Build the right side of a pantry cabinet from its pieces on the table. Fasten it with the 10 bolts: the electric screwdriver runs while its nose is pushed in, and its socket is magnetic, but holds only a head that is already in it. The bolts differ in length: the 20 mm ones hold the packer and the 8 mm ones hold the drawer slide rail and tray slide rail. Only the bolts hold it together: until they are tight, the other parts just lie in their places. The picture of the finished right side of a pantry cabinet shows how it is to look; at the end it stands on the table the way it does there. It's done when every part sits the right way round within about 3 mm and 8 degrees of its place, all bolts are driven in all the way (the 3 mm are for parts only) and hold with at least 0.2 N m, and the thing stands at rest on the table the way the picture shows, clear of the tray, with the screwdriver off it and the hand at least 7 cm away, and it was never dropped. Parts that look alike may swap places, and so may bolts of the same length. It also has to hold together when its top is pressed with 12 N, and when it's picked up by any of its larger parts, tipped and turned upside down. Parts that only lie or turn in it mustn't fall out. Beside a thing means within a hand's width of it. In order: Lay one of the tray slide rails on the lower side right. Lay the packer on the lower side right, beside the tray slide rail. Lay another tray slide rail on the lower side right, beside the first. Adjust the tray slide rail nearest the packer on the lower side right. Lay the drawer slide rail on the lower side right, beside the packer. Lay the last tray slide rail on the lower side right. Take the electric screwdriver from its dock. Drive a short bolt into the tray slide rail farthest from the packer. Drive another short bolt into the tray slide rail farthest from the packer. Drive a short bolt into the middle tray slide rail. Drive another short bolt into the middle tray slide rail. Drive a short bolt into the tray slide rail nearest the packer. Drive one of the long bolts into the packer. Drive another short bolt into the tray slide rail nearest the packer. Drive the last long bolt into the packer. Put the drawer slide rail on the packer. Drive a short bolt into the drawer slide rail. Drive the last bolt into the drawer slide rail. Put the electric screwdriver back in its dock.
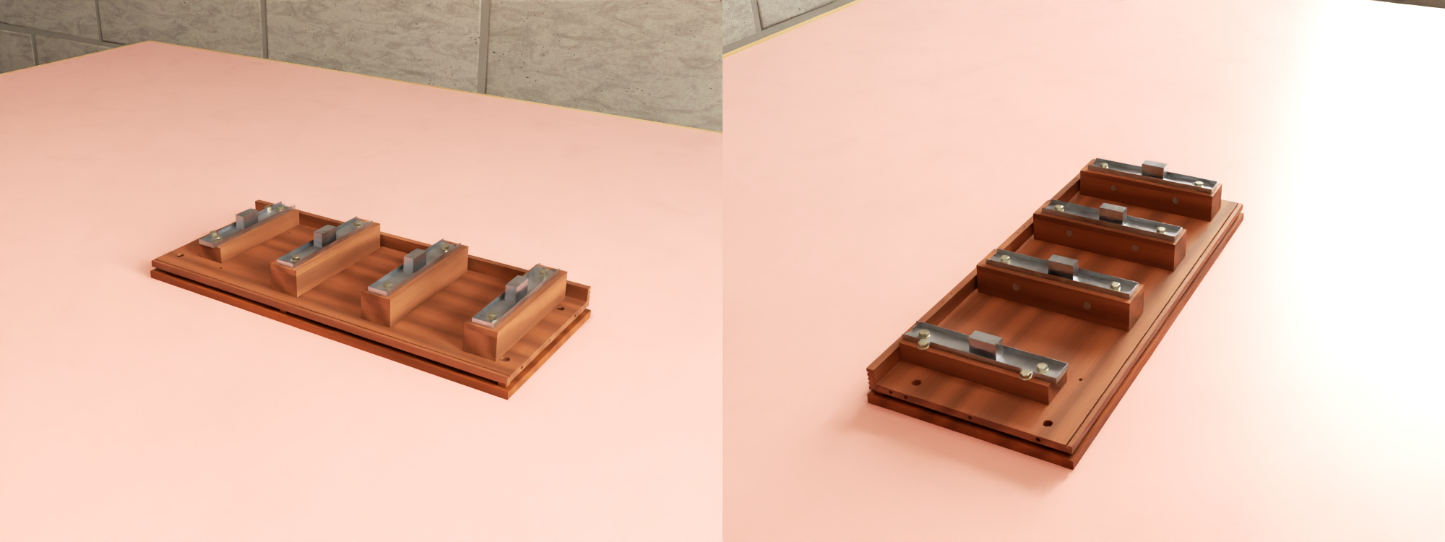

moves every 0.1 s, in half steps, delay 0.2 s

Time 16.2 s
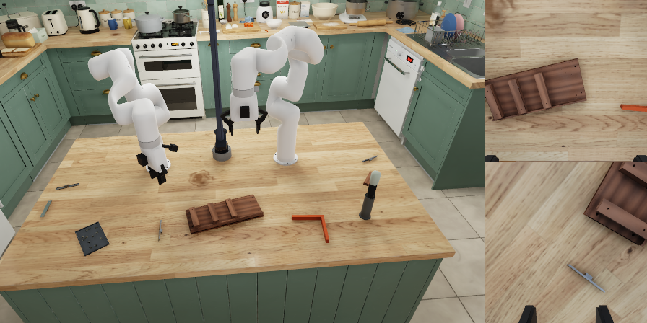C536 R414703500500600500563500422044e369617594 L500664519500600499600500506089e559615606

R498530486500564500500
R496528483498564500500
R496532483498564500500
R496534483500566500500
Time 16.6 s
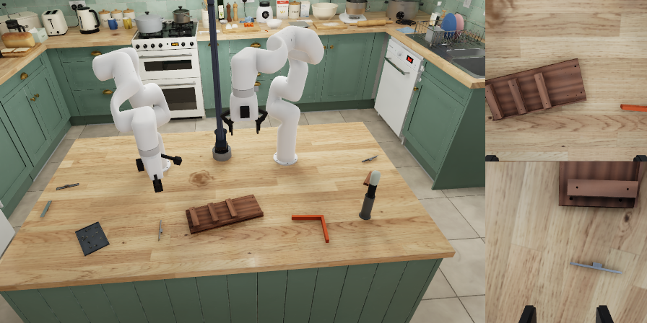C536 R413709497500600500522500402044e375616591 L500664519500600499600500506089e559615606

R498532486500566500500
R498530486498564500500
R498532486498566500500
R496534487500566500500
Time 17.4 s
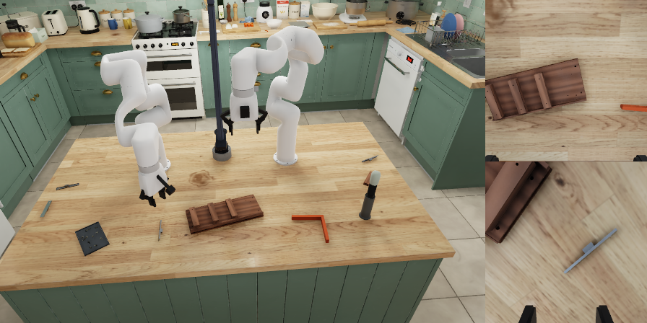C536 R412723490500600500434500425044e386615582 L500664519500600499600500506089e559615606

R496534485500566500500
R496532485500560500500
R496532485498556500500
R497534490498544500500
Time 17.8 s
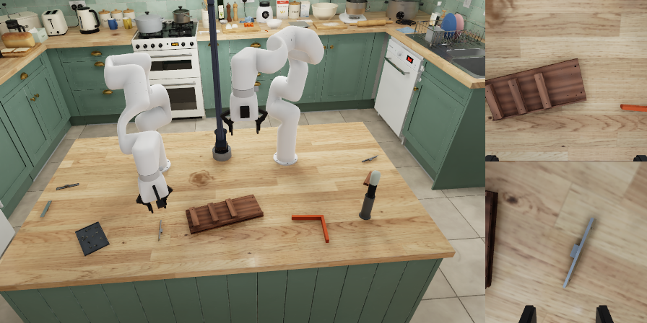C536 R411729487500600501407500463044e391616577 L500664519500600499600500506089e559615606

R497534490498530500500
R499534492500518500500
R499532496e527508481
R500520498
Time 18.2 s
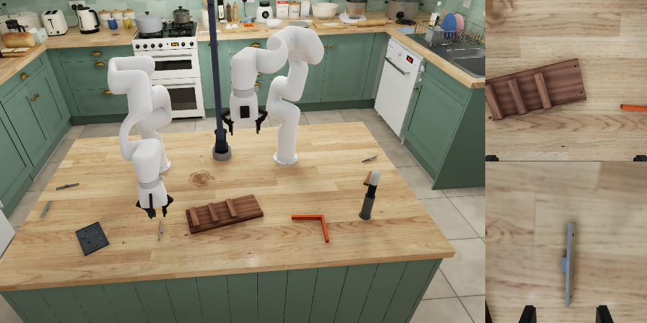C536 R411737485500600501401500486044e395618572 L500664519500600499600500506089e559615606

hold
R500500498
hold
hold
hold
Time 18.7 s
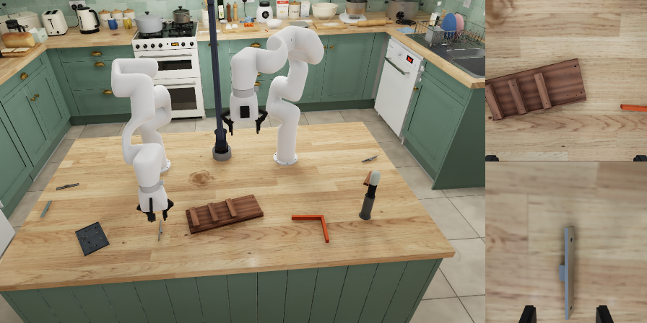C536 R411739485500600500401500487044e398619571 L500664519500600499600500506089e559615606

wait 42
R500500500500500500476
R501500490504500500500
R503500478508500501500
R502500466516500502500
R500502464524500505500
R505502462530500504500
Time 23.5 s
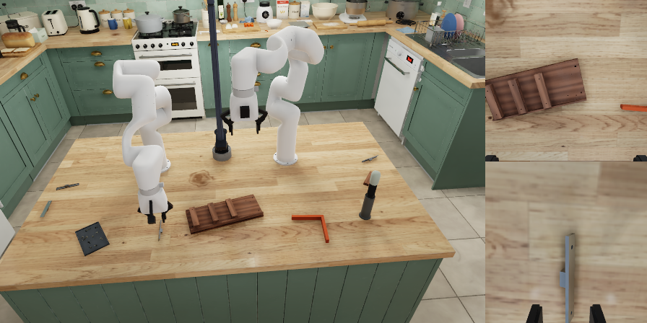C536 R411739481499600506401500487026e402621566 L500664519500600499600500506089e559615606

R506504465534500504500
R500504464534500504500
R504506464534500504500
R502512468526500503500
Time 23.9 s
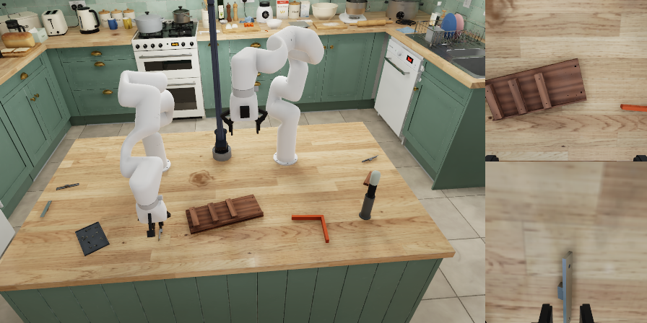C536 R412740473496596528401500487020e410631551 L500664519500600499600500506089e559615606

R502520470518500502500
R500524482
R499528494
R500520502
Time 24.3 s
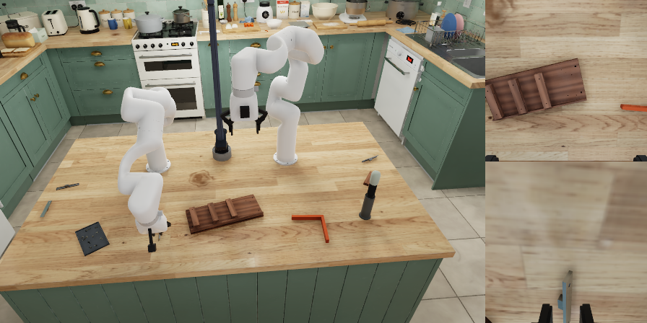C536 R412743468494591540401500487020e412640541 L500664519500600499600500506089e559615606

hold
hold
R500500500
hold
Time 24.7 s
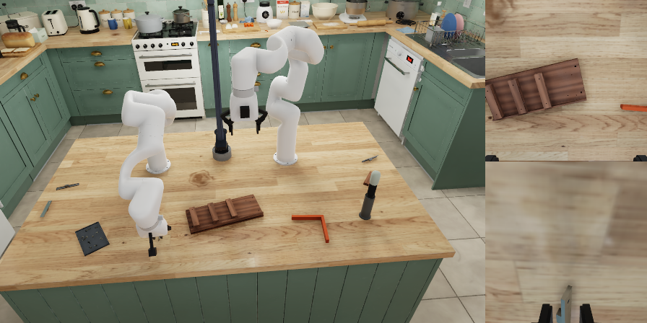C536 R412746468494591540401500487020e412643539 L500664519500600499600500506089e559615606

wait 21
R500504502
R499514506
R499524510502500500500
R500528512
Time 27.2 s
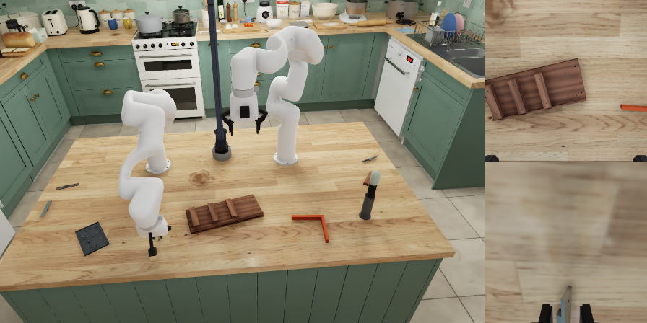C536 R412746468494591540401500487020e412643539 L500664519500600499600500506089e559615606

R499522508
hold
R500502502
R500500502500500500480
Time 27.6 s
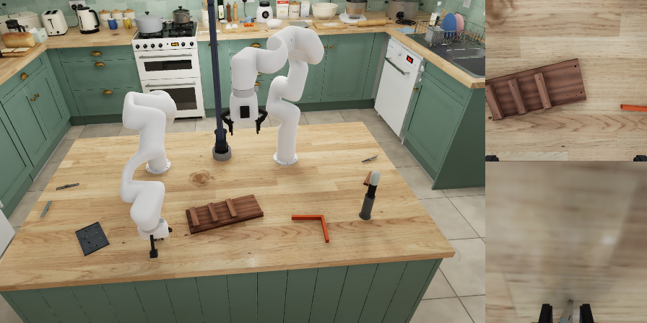C536 R412751470494591541401500487020e413644539 L500664519500600499600500506089e559615606

hold
hold
hold
hold
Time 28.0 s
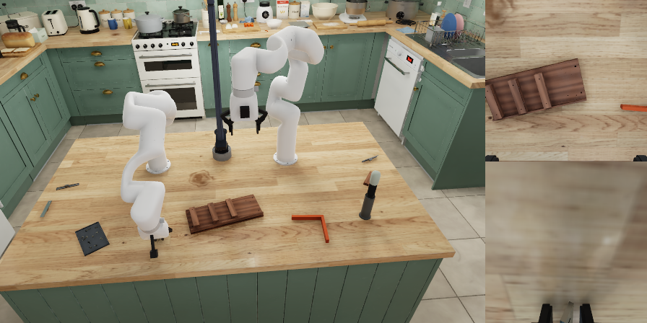C536 R412751470494591541401500487017e413644539 L500664519500600499600500506089e559615606

hold
hold
hold
hold
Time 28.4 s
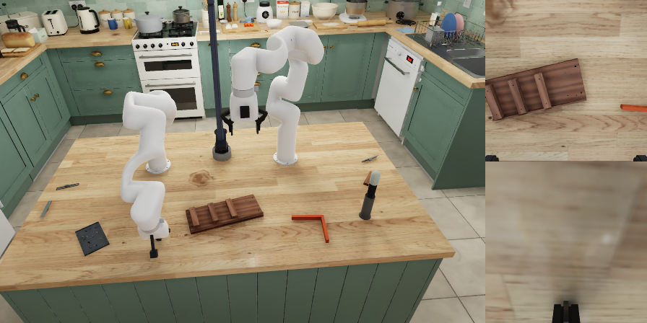C536 R412751470494591541401500487003e413644539 L500664519500600499600500506089e559615606

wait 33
R500494500 L494502497500498500460
R498478500 L483508494500494502460
R498456502498500498500 L471516490500486504460
R497436506497502494500 L461518487501474508460
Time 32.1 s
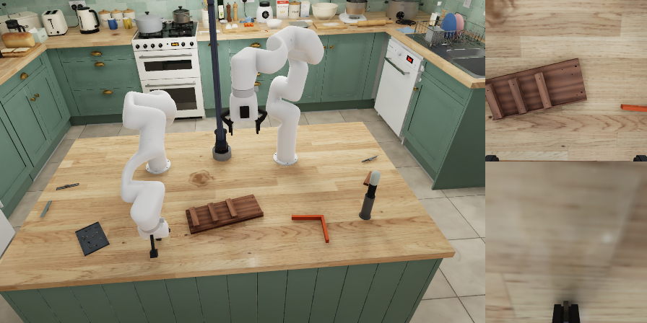C536 R412751470494591541401500487003e413643539 L499664519500600499600500507089e559615606

R500426514494504485500 L458520485501462510460
R501418522489508474500 L454520484502450514460
R502416529483512462500 L453520486502444516461
R502418534480514451500 L457522489506442519500
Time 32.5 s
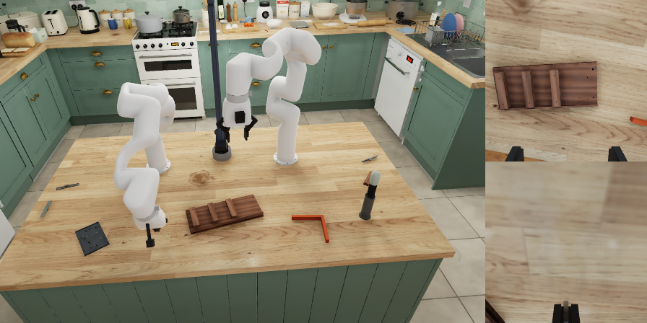C536 R412735473505593536401509489003e407633548 L489669516493600499594507533052e555615603

R505420537477516445500 L455520488506440519500
R505416537477516441500 L453520486510438519500
R503416537479516443500 L453520488512440520500
R501414536482514447500 L457520487512442520500
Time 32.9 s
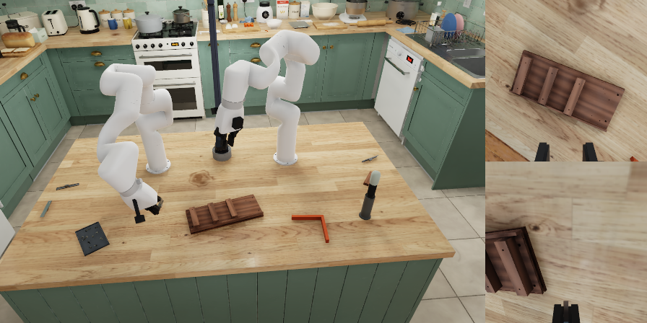C536 R413718480541589519410543495003e393620566 L480673514481598498571515569022e553615601

R502418534485510458500 L455520488514442518500
R500432530490506470500 L453524488516442518500
R505456523496504481500 L455522486518442518500
R510486513 L453518486520442521500
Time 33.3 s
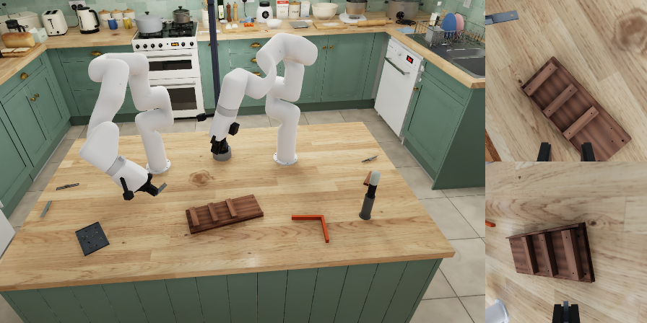C536 R413702487567574506426567495003e383616582 L470677511470595498535513593022e550615599

R515506506 L453520488522444521500
L453520488522446519500
L455520486524446519500
L453520488526446519500
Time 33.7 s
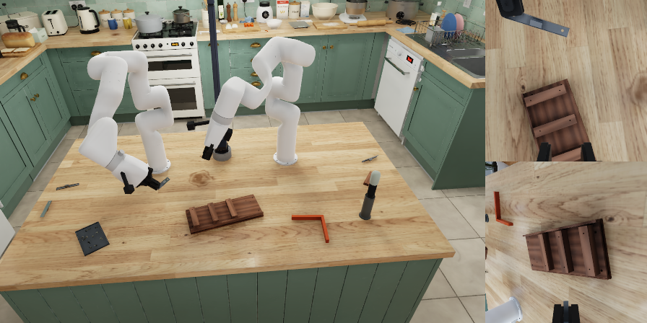C536 R415701489570571505429570496003e382615584 L460681508458591498494500600022e547615596

R500500500 L455520486528446520500
L455522488530448520500
L457522487530448520500
L455518486532450520500
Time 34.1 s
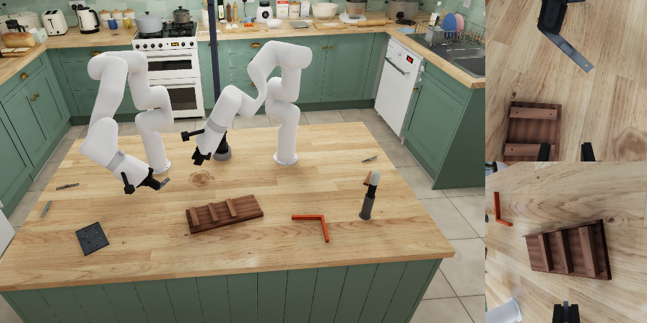C536 R415701489570572505429570496003e382615584 L452685506449586498462480591022e545616594

L455518486534452520500
L456520484534454520500
L455520486534456518500
L455520488530464516500
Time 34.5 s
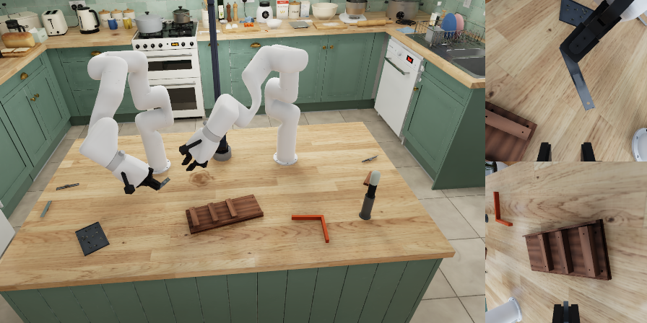C536 R415701489570572505429570496003e382615584 L442689502437578497437451561022e539617588

L453520486523472513500
L455520486515482510500
L457524489509490505500
L467522492504496502500
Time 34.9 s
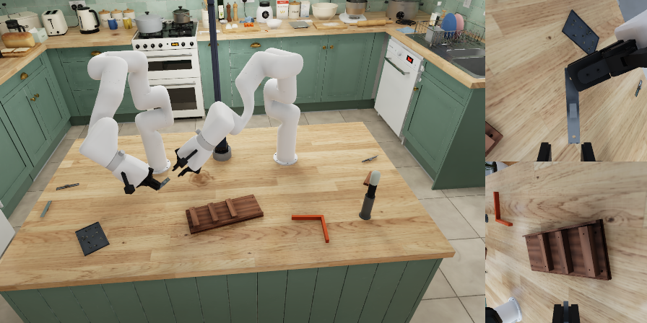C536 R415701489570572505429570496003e382615584 L433694499431572496432437537022e533620583

L478522495
L490512499
hold
L500498500
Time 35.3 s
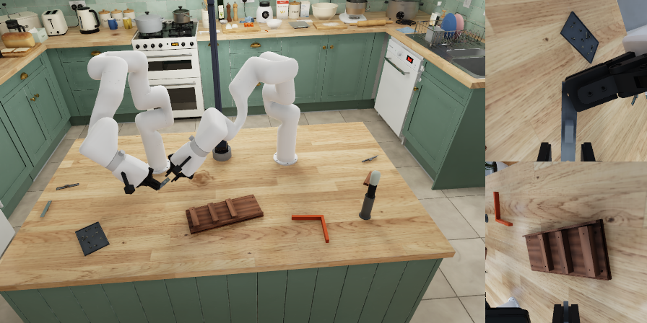C536 R415701489570572505429570496003e382615584 L428698498430572497432435534022e530622579

hold
hold
hold
hold
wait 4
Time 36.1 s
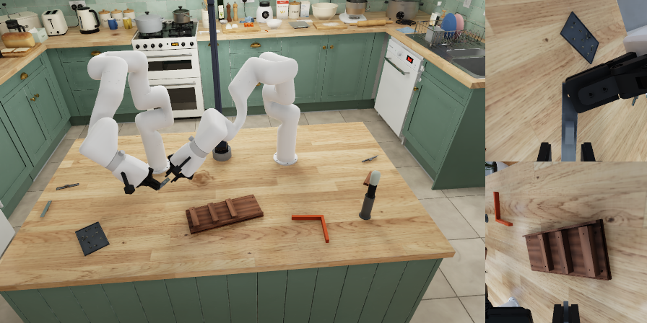C536 R415701489570572505429570496003e382615584 L428698498430572496432435535022e530622580

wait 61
L498500500
L490506499
L484512498
L478518499498502502500
L478518497
L480518500
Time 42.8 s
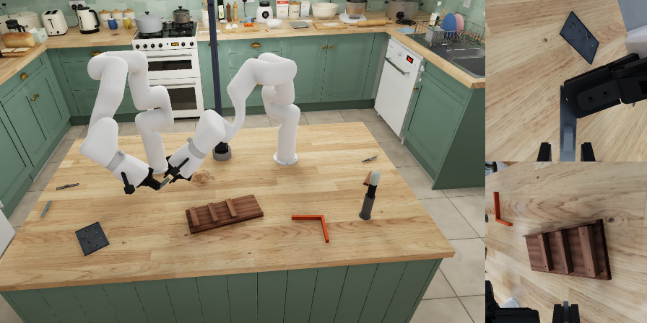C536 R415701489570572505429570496003e382615584 L425700497430571496432435535022e528623578

L484514500
L490510501
hold
hold
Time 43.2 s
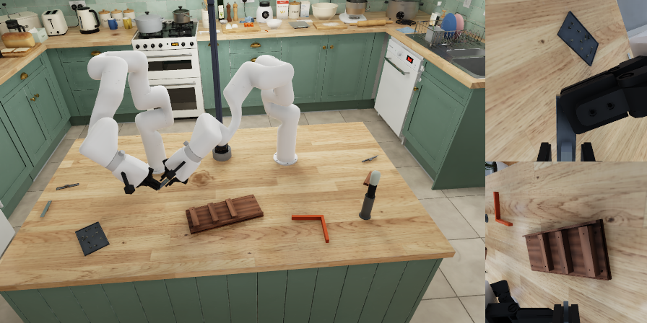C536 R415701489570572505429570496003e382615584 L422703498430571496433435536022e525624576

L500500500500502500478
hold
hold
hold
hold
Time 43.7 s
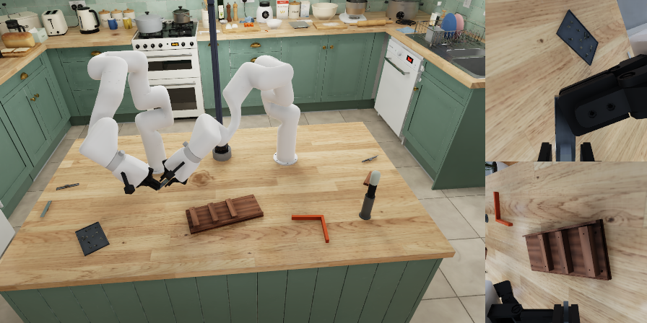C536 R415701489570572505429570496003e382615584 L422703498430571497433435536013e525624576

hold
hold
hold
hold
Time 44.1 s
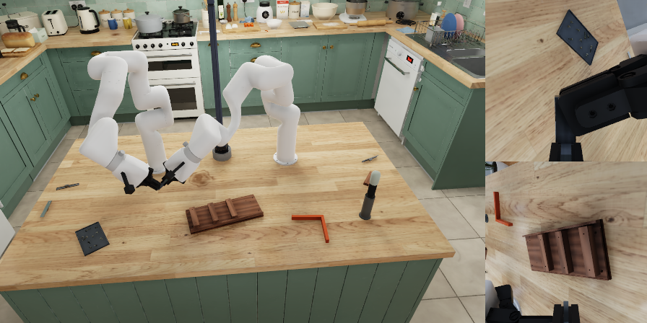C536 R415701489570572505429570496003e382615584 L422703498430571497433435536007e525624576

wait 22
R500500500500500500514
R500500500500500500512
hold
hold
hold
hold
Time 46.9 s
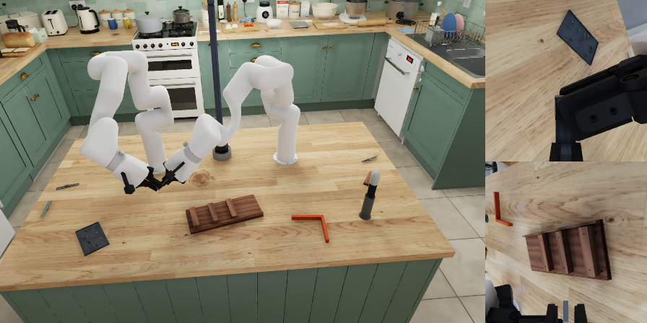C536 R415701489570572505429570496018e382615584 L422703497430571497433435536007e525624576

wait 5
R494494499 L506494501
R484482498 L516484500
R476474497 L528486501496500500500
R476476499 L536502502494504497500
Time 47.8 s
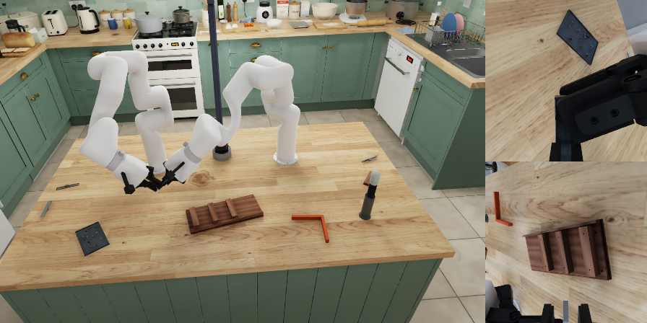C536 R414700489570572505429570496018e382615584 L422702498430571497433435536007e526624577

R478494499500500504500 L544520505489512495500
R486514500499498510500 L542520505481522490500
R490532503500500520500 L541520507474532485500
R490538503498500530500 L543526507468538482500
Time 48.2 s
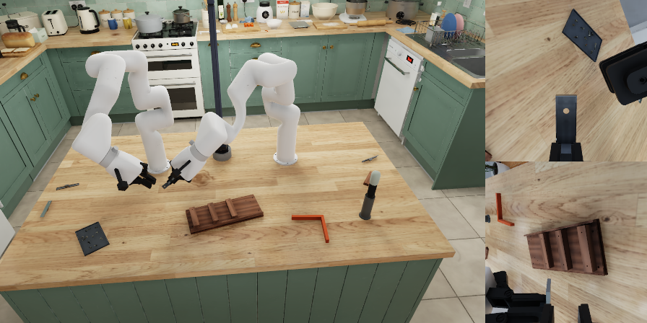C536 R410697488568573504427569495018e382615585 L430703498431572496434439544007e530622579

R492536503497500542500 L546524504466542482500
R489540505498500552500 L543524507464548479500
R492538503497500556500 L544522505467548478500
R490538501495498560500 L544522505468550478500
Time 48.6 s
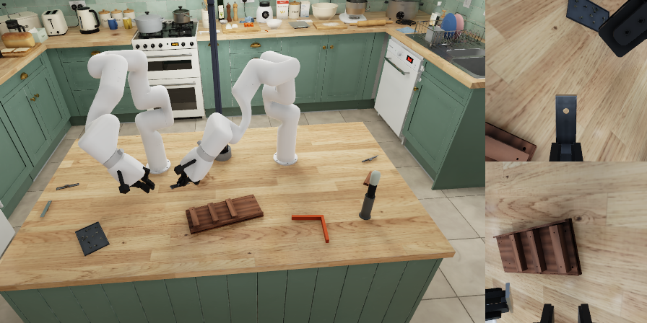C536 R407705489550587504414550495018e382615588 L439708500440580497444461573007e532621581

R492536501495498556500 L546524506470552478500
R490534501496500546500 L544522505472552478500
R490534501498500534500 L546522506472552478500
R492532501497500522500 L543522507476552479500
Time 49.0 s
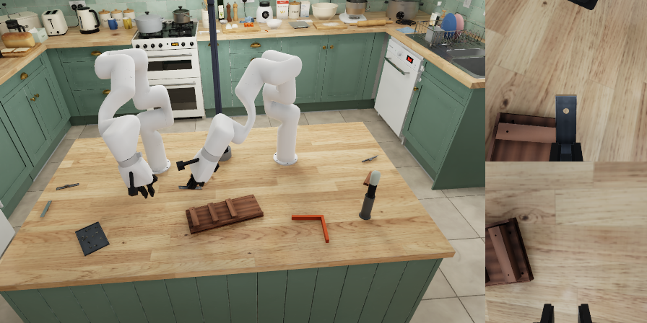C536 R405712489514599501401514494018e384615588 L448713501452587497471487595007e534620582

R496522501499500512500 L544522505476554479500
L542520503480554479500
L544522505480556479500
L546522506482556480500
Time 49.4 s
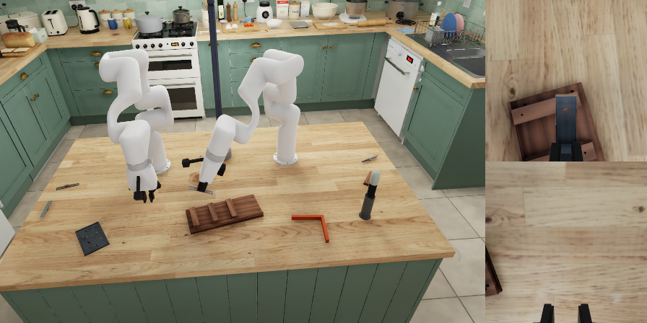C536 R404718489501600500400501494018e385615586 L457717503464593497508506599007e535619582

L543522507484556480500
L542520505488556480500
L543524507491560479500
L541528507491558479500e494502501
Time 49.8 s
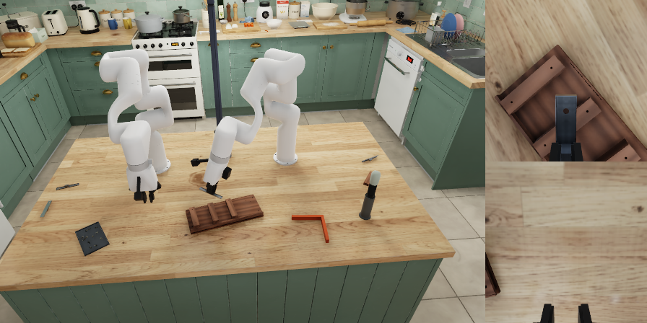C536 R404718489501600500400501494018e385615586 L466722504477597497548514587007e536619583

L539530507492558481500
L537530507494558481500
L540530505496554481500
L533532506498544486500
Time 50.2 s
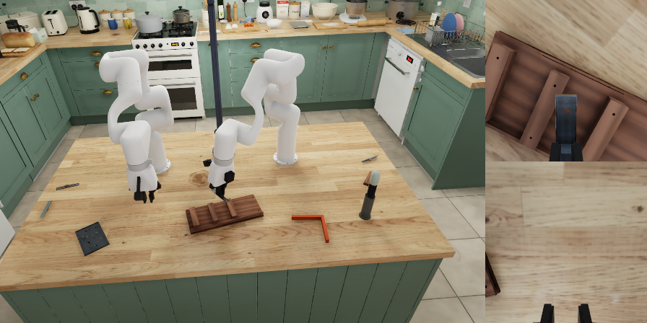C536 R404718489501600500400501494018e385615586 L474727505490599498581509558007e535619582

L530538506500534488500
L526542503499520492500
L514540502500512496500
L506538499
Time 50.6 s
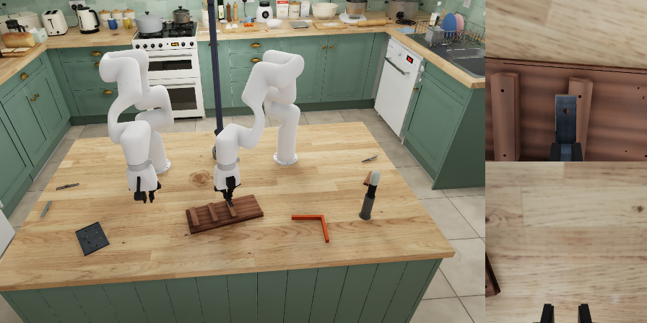C536 R404718489501600500400501494018e385615586 L482735506499600499595501532007e534620580

L500526498
hold
hold
hold
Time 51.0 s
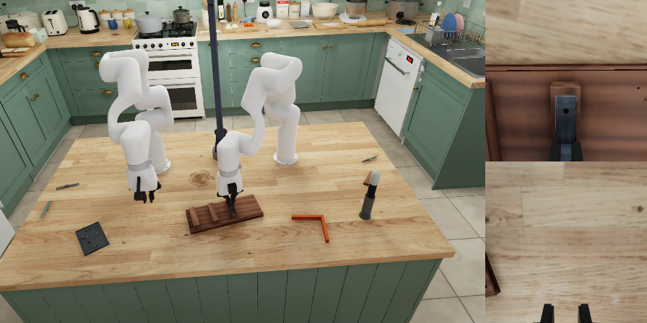C536 R404718489501600500400501494018e385615586 L483741506500600499596500529007e532621578

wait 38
L500502498
L500502498502500502500
L500504498506500503500
L500504500509500505500
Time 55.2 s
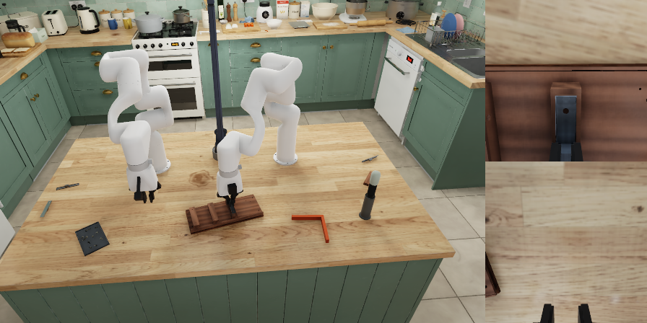C536 R404718489501600500400501494018e385615586 L483741506500600499596500529007e532622577

L500504502510498503500
L500504500508498503500
L500506498
hold
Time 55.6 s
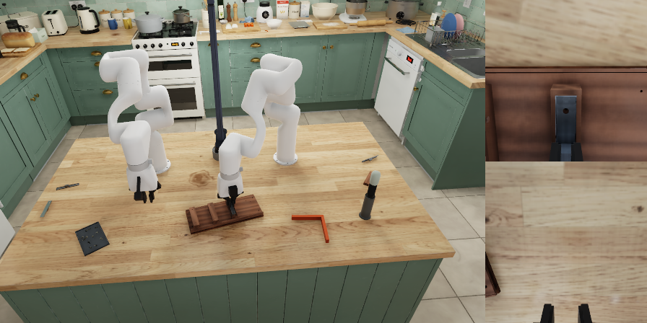C536 R404718489501600500400501494018e385615586 L483742506498600505596501530007e532622576

L502504500
L500502500
hold
hold
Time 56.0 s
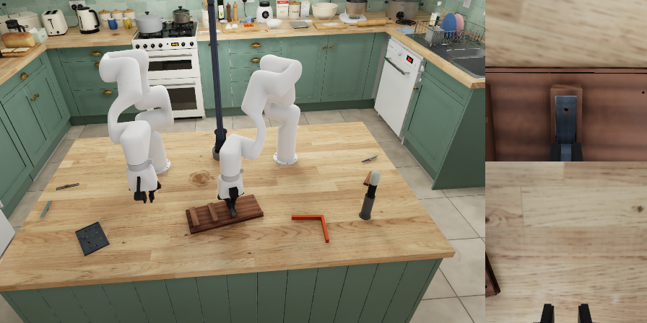C536 R404718489501600500400501494018e385615586 L483743506497600506595501530007e532623575

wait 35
L500500502
hold
hold
hold
hold
hold
hold
